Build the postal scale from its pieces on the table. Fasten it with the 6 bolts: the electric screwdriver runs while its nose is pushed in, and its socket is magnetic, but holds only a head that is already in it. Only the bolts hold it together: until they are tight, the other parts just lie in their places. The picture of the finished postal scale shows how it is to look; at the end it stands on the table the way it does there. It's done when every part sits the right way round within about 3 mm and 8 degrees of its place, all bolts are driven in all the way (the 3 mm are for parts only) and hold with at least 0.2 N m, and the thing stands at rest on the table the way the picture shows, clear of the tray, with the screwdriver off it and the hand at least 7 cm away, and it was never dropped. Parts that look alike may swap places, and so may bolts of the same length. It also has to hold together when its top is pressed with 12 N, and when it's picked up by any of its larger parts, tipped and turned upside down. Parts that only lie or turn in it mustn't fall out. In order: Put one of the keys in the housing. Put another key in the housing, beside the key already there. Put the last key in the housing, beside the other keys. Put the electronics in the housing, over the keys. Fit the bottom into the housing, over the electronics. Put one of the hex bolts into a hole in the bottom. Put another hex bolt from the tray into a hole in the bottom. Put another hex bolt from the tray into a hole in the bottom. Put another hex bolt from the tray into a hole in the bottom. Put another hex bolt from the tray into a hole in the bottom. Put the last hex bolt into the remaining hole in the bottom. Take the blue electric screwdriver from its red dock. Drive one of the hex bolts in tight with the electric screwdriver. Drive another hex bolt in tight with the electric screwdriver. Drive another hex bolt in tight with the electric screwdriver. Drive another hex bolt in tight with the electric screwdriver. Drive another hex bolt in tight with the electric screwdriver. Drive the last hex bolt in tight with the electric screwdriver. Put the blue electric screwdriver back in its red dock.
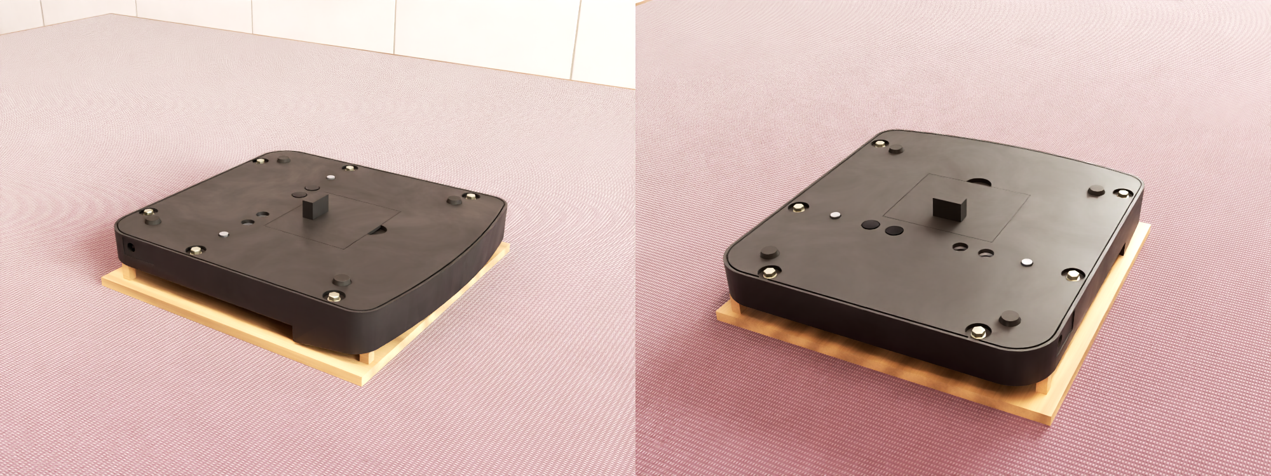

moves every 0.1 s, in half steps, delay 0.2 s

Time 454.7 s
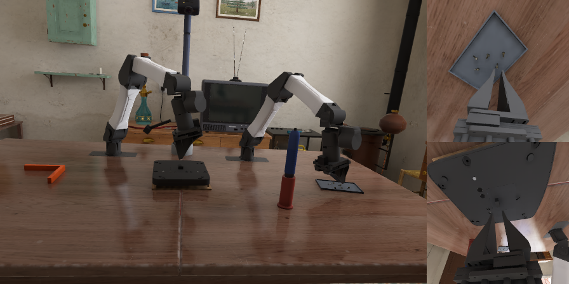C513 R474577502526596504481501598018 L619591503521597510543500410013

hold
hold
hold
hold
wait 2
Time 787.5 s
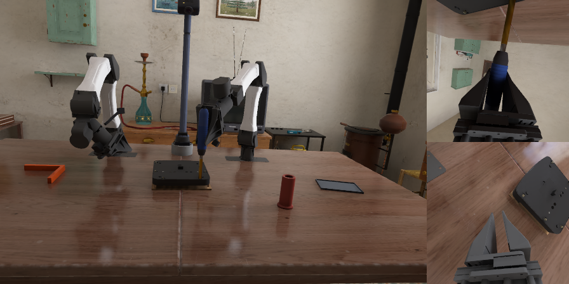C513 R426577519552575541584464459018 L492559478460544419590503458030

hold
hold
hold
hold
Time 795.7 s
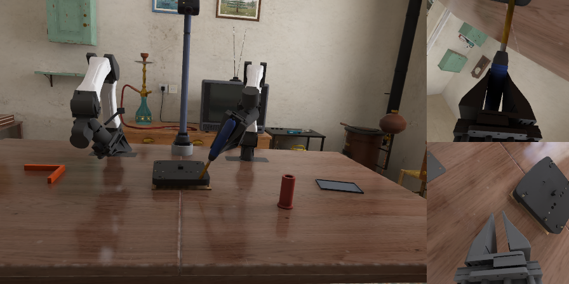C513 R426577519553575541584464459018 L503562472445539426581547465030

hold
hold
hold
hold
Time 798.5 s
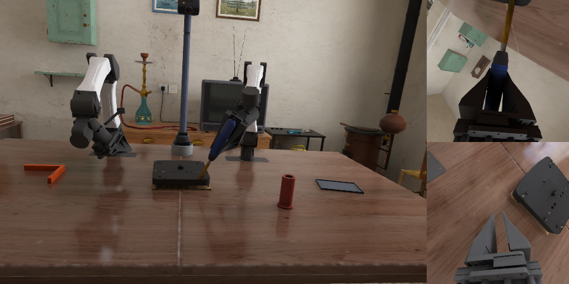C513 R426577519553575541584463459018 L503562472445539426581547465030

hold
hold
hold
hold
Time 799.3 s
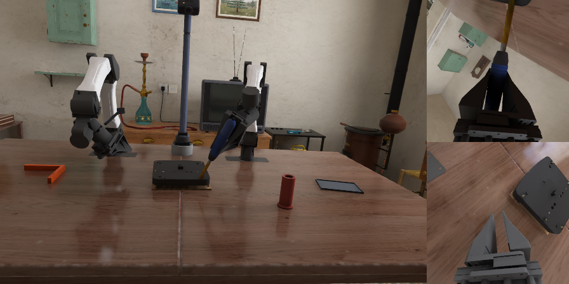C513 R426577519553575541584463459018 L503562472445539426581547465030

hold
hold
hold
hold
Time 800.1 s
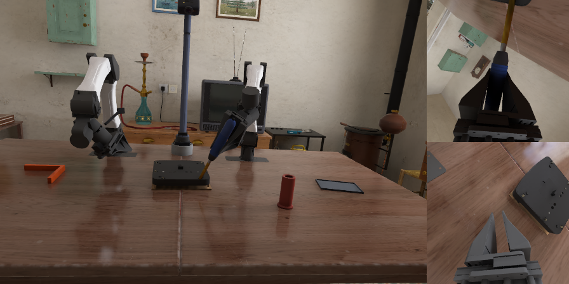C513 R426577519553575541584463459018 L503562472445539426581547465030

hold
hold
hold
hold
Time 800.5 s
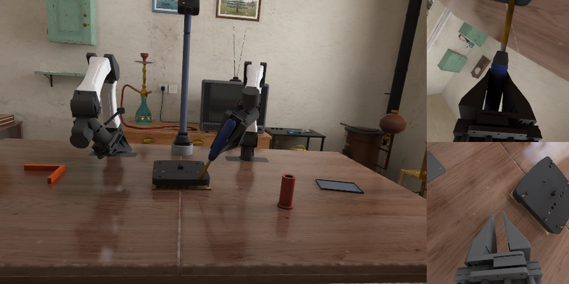C513 R426577519553575541584463459018 L503562472445539426581547465030

hold
hold
hold
hold
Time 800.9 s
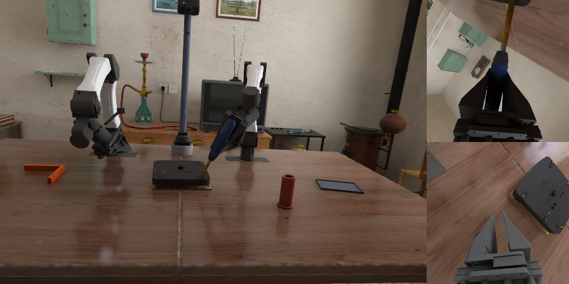C513 R426577519553575541584463459018 L503562472445539426581547465030

hold
hold
hold
hold
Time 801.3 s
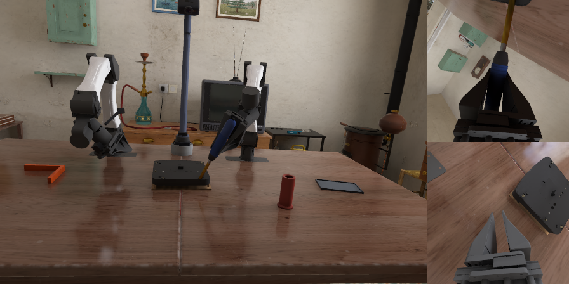C513 R426577519553575541584463459018 L503562472445539426581547465030

hold
hold
hold
hold
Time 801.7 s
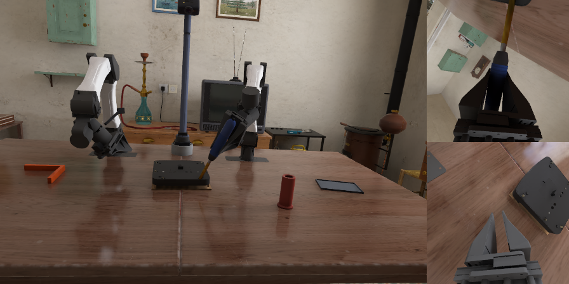C513 R426577519553575541584463459018 L503562472445539426581547465030

hold
hold
hold
hold
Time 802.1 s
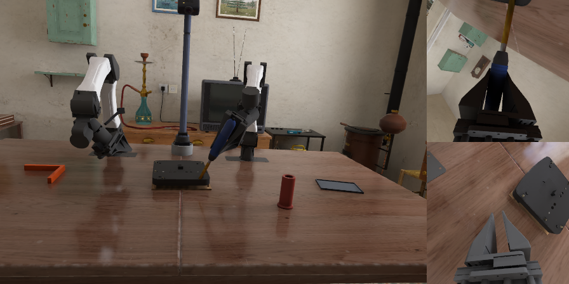C513 R426577519553575541584463459018 L503562472445539426581547465030

hold
hold
hold
hold
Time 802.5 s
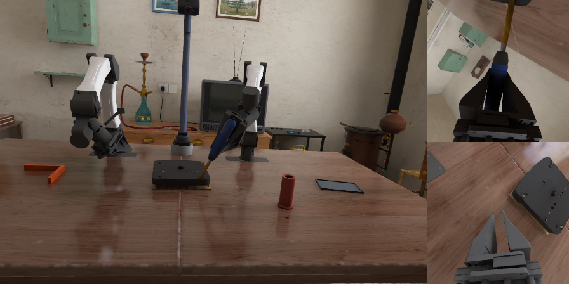C513 R426577519553575541584463459018 L503562472445539426581547465030

hold
hold
hold
hold
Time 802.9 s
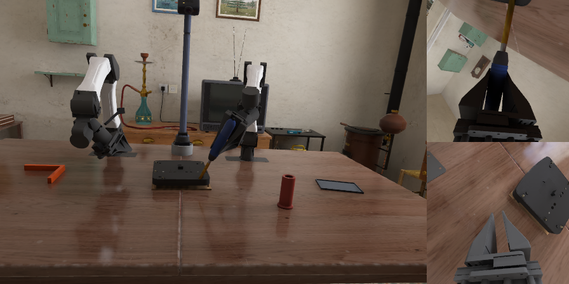C513 R426577519553575541584463459018 L503562472445539426581547465030

hold
L492472483
L498452479483502503500
L503428477478498501500
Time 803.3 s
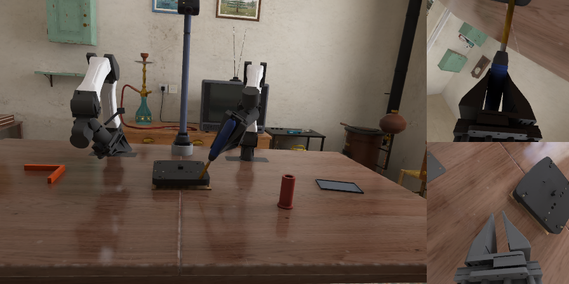C513 R426577519553575541584463459018 L503562472445539426581547465030

L499416478475498498500
L494410480476500496500
L485414474475500491500
L477426468478500486500
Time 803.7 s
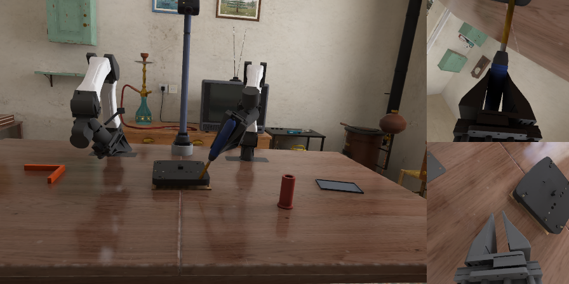C513 R426577519553575541584463459018 L503562472445540426581547465030

L460426463474502480500
L441422461471504476500
L419424460466508472500
L402430465464510469500
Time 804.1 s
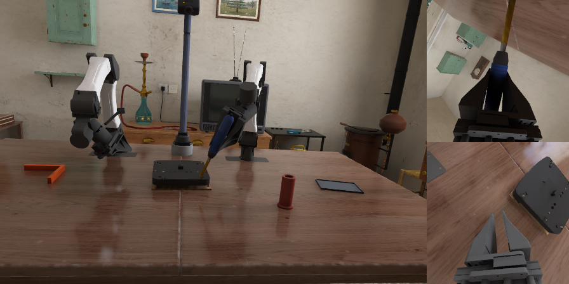C513 R426577519553575541584463459018 L500558471448541425584540463030

L382436474464512469500
L368436481463514470500
L369434486460514476500
L375430486460512482500
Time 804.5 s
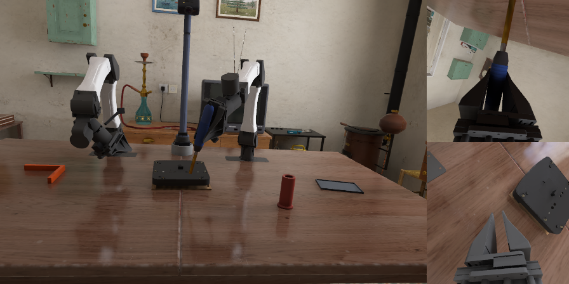C513 R426577519553575541584463459018 L485553469448541426585524453030

L394432488461510489500
L412438487465508495500
L438458488472506499500
L459476488478502499500
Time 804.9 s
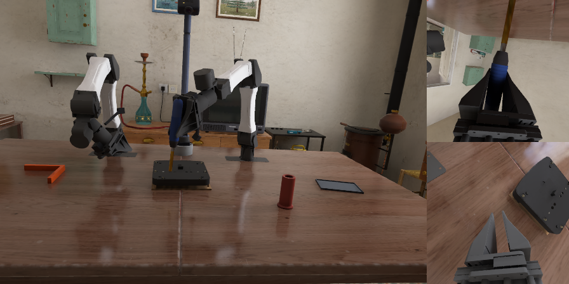C513 R426577519553575541584463459018 L467552472445541427582509443030

L476478485481500503500
L483472479482498505500
L486466478
L485464480
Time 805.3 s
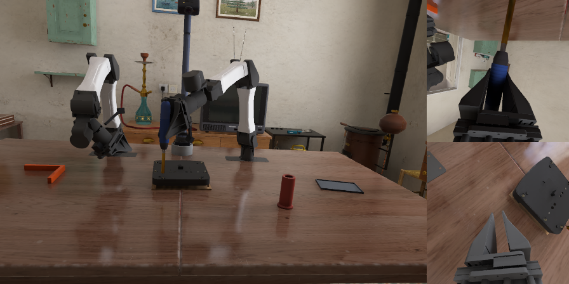C513 R426577519553575541584463459018 L462555474445543428581504441030

hold
hold
hold
hold
hold
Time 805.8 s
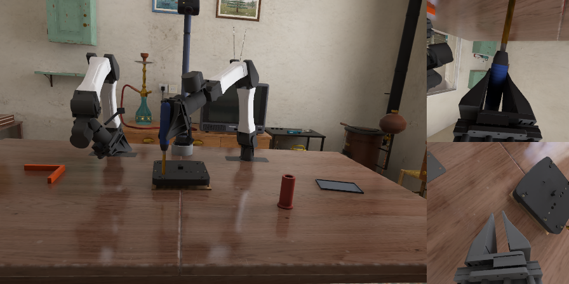C513 R426577519553575541584463459018 L462556474446543428581503442030

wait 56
L484460482
hold
hold
hold
L486444483479500513500
L488416484474500515500
L489406486470500518500
L489404486469500517500
L487406490
L485412494469500515500
L484416497
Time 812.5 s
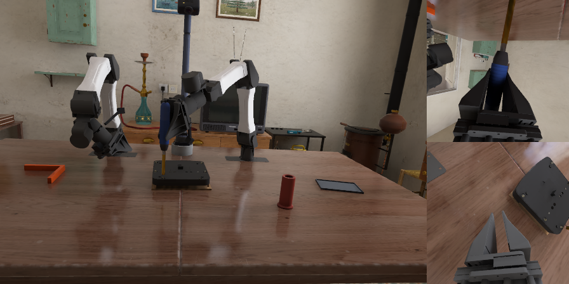C513 R426577519553575541584463459018 L462555474446542427581503442030

L483422499
L485434495476502514500
L486446487484500512500
L489450480485500513500
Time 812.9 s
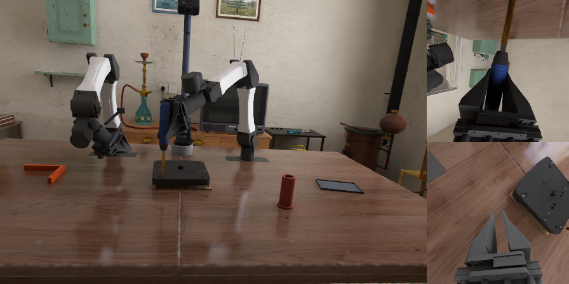C513 R426577519553575541584463459018 L462556475446541427581501441030

L492450474487498514500
L492452473
L490452474489500515500
L490454474
L489454471
L489452471490498513500
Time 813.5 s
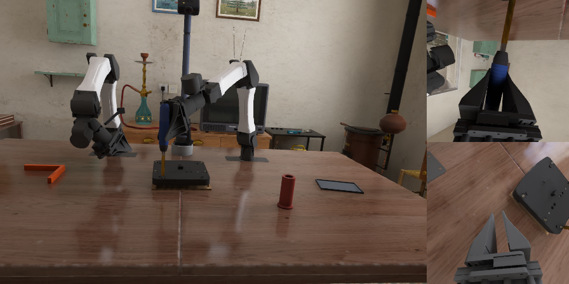C513 R426577519553575541584463459018 L462557474446542427581502441030

L486450472
L486446472
L488444473
L488452477488500512500
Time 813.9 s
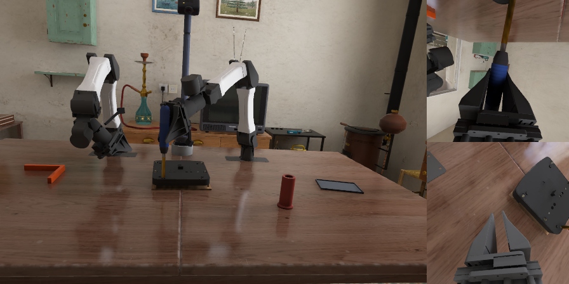C513 R426577519553575541584463459018 L462558474446543427581503442030

L486464483489500510500
L485474489492502508500
L485486494495504507500
L483486495
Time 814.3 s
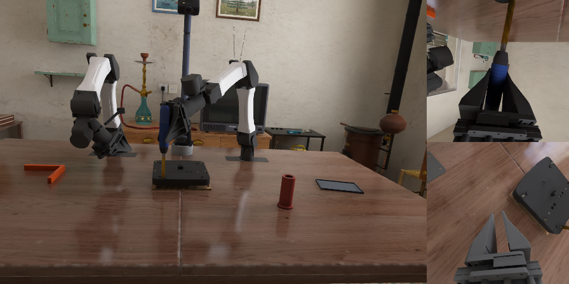C513 R426577519553575541584463459018 L462558474446543427581503442030

L481482494497506507500
L480482491496504509500
L483480488
L491480490495500507500
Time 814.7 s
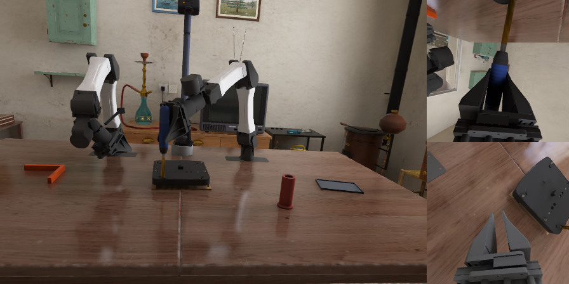C513 R426577519553575541584463459018 L462558474445543428580503441030

L501482494494498504500
L506486496495496502500
L511488494496494500500
L510496491496494498500
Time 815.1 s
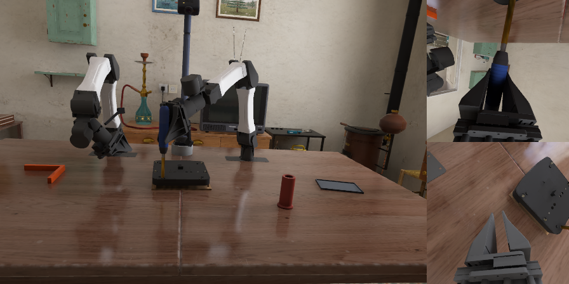C513 R426577519553575541584463459018 L462558474446543428581503441030

L507504488
L506508487
hold
hold
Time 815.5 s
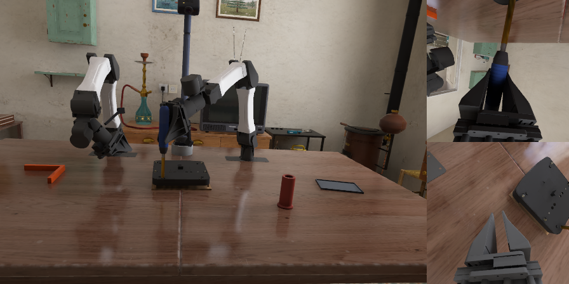C513 R426577519553575541584463459018 L462558474446543428581503441030

hold
hold
hold
hold
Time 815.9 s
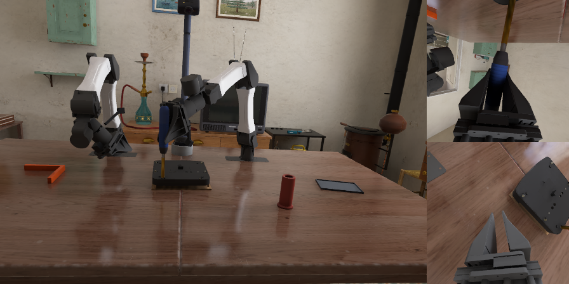C513 R426577519553575541584463459018 L462558474446544428581503441030

hold
hold
hold
hold
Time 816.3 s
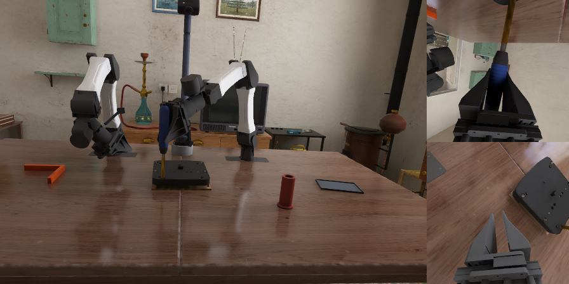C513 R426577519553575541584463459018 L462558474446544428581503441030

L505508489
hold
hold
hold
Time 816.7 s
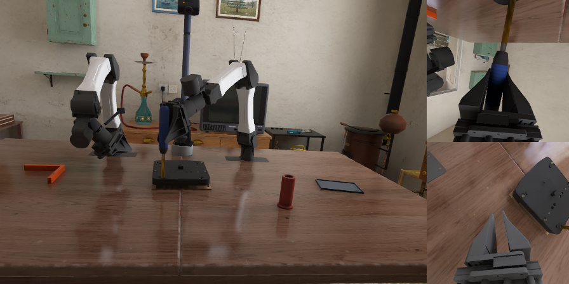C513 R426577519553575541584463459018 L462558474446544428581503441030

hold
hold
hold
hold
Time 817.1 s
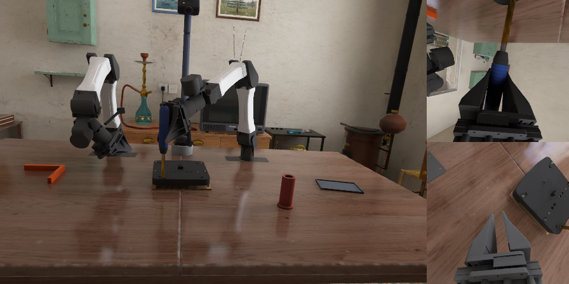C513 R426577519553575541584463459018 L462558474446544428581503441030

hold
hold
hold
hold
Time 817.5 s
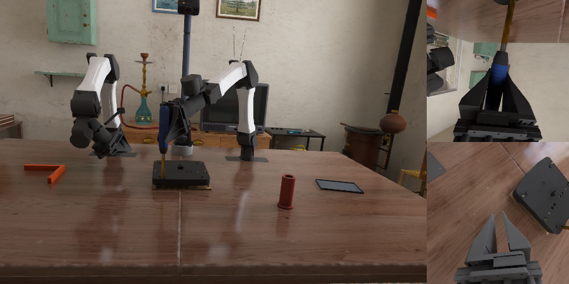C513 R426577519553575541584463459018 L462558474446543428581503441030

hold
hold
hold
hold
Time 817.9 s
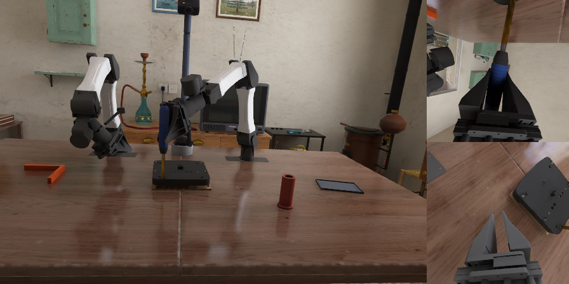C513 R426577519553575541584463459018 L462558474446543428581503441030

hold
hold
hold
hold
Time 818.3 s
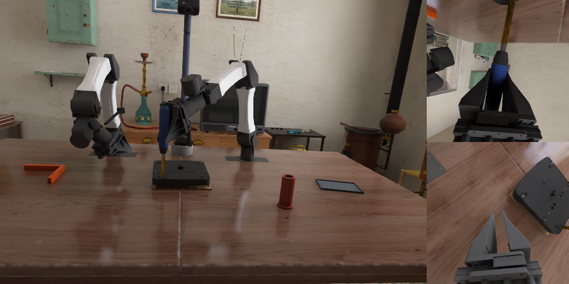C513 R426577519553575541584463459018 L462558474446543428581503441030

hold
hold
hold
hold
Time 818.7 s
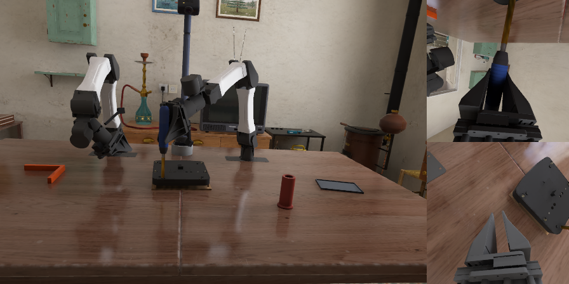C513 R426577519553575541584463459018 L462558474446543428581503441030

hold
hold
hold
hold
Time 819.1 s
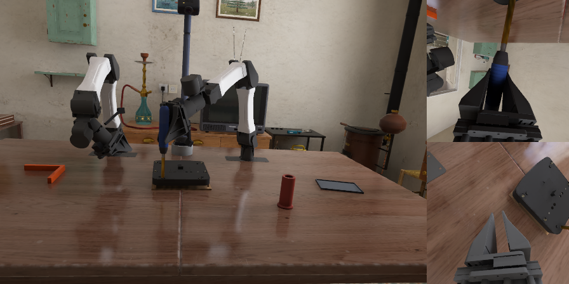C513 R426577519553575541584463459018 L462558474446543428581503441030

hold
hold
hold
hold
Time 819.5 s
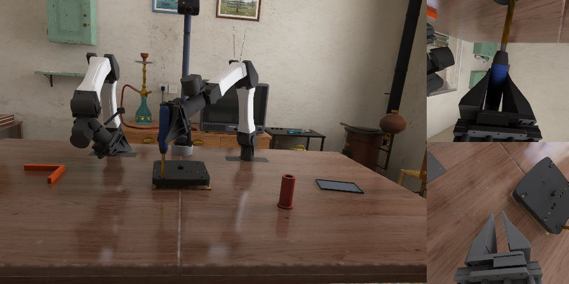C513 R426577519553575541584463459018 L462558474446543428581503441030

hold
hold
hold
hold
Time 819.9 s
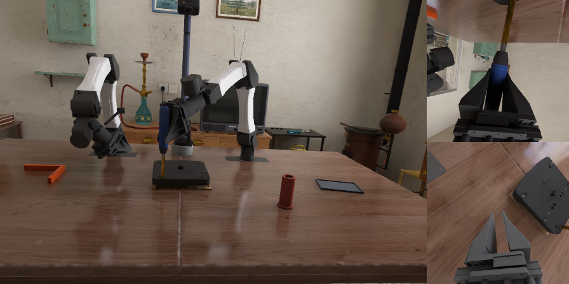C513 R426577519553575541584463459018 L462558474446543428581503441030

hold
hold
hold
hold
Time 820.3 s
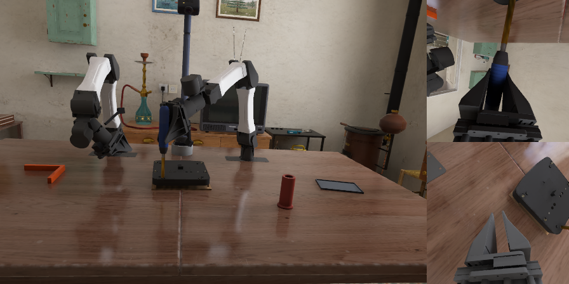C513 R426577519553575541584463459018 L462558474446543428581503441030

hold
hold
hold
hold
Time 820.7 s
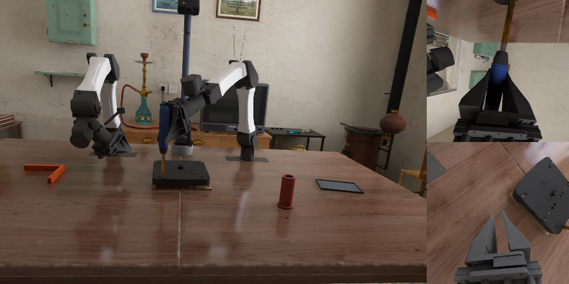C513 R426577519553575541584463459018 L462558474446543428581503441030

hold
hold
hold
hold
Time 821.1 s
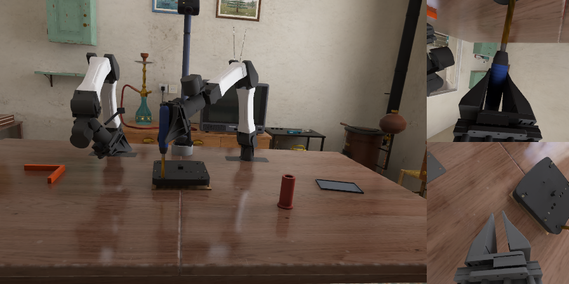C513 R426577519553575541584463459018 L462558474446543428581503441030

hold
hold
hold
hold
